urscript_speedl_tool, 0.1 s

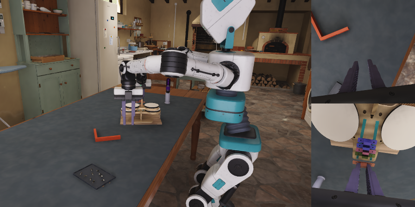R -91 439 1520, -5 88 47, -99 0 -10, 17. L -114 404 1003, 0 100 0, 99 0 10, 27. Base. Camera 1311, 1 29 96, 100 -4 0

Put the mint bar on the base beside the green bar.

speedl(in_tool([0.005, 0.003, 0.002, 0.00, 0.00, 0.00]), a=5) # right
rq_move(255) # right
speedl(in_tool([0.000, 0.000, 0.000, 0.00, 0.00, 0.00]), a=5) # left
rq_move(202) # left
set_base([0.000, 0.000, 0.00])
